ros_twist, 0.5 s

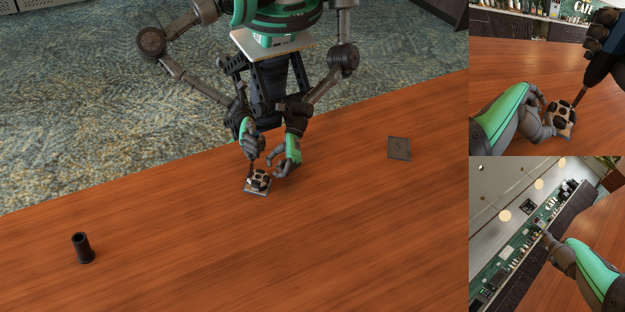R 506 -306 983, 88 47 5, 47 -88 8, 0, tips 65 95 80, 22 47 78, 5 45 77, -11 43 75, -30 52 79. L 462 -274 811, -5 -71 -70, -100 6 1, 12, tips 17 -27 106, 17 -67 108, 6 -43 74, -10 -40 66, -21 -39 60. Base. Camera 1253 -804 1810, -63 32 -70, 44 90 2

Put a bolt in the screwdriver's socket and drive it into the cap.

right_twist: {linear: {x: 0.003, y: 0.002, z: -0.008}, angular: {x: 0.00, y: 0.00, z: 0.00}}
right_gripper: {position: 0.000}
right_thumb: {thumb_x: 0.000, thumb_y: 0.000, thumb_z: 0.000}
right_index: {index_x: 0.000, index_y: 0.000, index_z: 0.000}
right_middle: {middle_x: 0.000, middle_y: 0.000, middle_z: 0.000}
right_ring: {ring_x: 0.000, ring_y: 0.000, ring_z: 0.000}
right_little: {little_x: 0.000, little_y: 0.000, little_z: 0.000}
left_twist: {linear: {x: 0.000, y: 0.000, z: 0.000}, angular: {x: 0.00, y: 0.00, z: 0.00}}
left_gripper: {position: 0.013}
left_thumb: {thumb_x: 0.000, thumb_y: 0.000, thumb_z: 0.000}
left_index: {index_x: 0.000, index_y: 0.000, index_z: 0.000}
left_middle: {middle_x: 0.000, middle_y: 0.000, middle_z: 0.000}
left_ring: {ring_x: 0.000, ring_y: 0.000, ring_z: 0.000}
left_little: {little_x: 0.000, little_y: 0.000, little_z: 0.000}
cmd_vel: {linear: {x: 0.000, y: 0.000}, angular: {z: 0.000}}
